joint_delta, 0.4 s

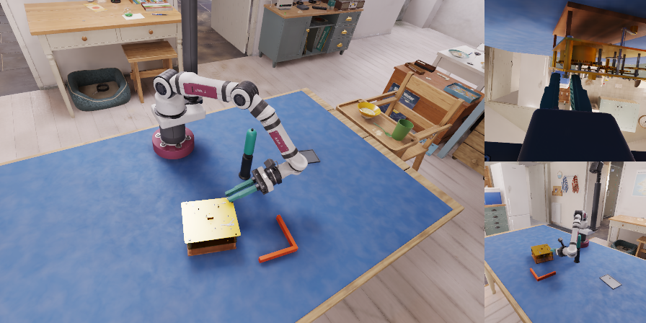R joints -31 72 64 -91 125 -78, 401 40 93, -14 -93 -35, 99 -15 -2, 12. Camera 864 -286 812, -57 43 -70, 51 85 11

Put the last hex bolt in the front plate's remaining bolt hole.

R474458483534525485500
